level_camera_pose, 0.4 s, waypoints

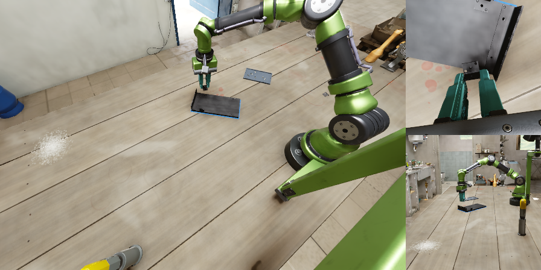R 7 452 550, 1 100 0, -98 1 -21, 20. Camera 531, 0 85 52, 100 0 0
R502613388501600500402501479020

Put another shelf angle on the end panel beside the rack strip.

R505618395500600500401500515012
